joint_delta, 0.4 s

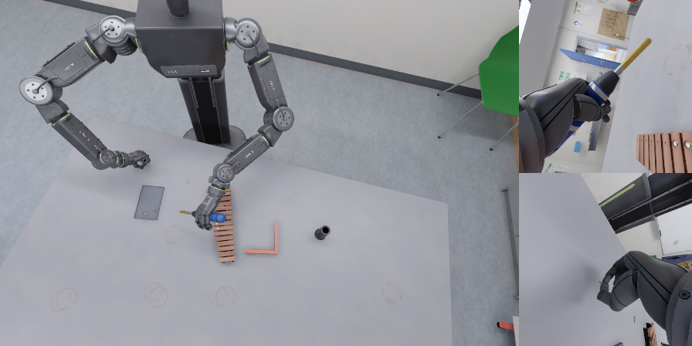R joints 65 63 -115 96 -55 50 31, 323 -253 13, 20 31 -93, -83 56 0, 0, tips 15 35 90, 16 44 91, 5 38 55, -9 35 49, -18 35 44. L joints 44 26 -66 85 -6 -31 25, 640 33 143, 68 7 -73, -51 76 -40, 0, tips 14 -48 101, 18 -59 104, 4 -34 103, -10 -49 102, -23 -48 91. Torso joints 776. Base. Camera 873 156 1137, -39 8 -92, 8 100 5

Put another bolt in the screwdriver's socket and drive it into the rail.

R556395432458422561714500t501502498i500497499m500500500r500500500l500500500 L501501499503503498499500t498488494i500503500m500504498l501501500 B500500500
